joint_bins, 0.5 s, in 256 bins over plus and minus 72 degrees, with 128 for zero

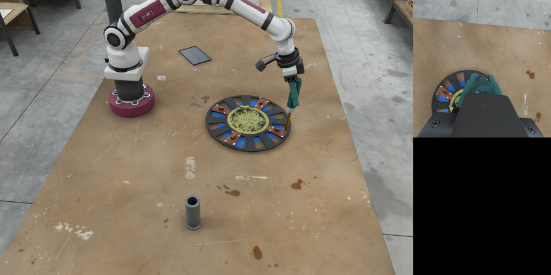R joints 12 50 63 -11 57 -29, 585 -109 912, 32 -1 -95, -1 -100 0, 28. Camera 385 -996 1563, -7 72 -69, 100 10 0

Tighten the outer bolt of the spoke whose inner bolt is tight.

128 128 128 128 128 128 0
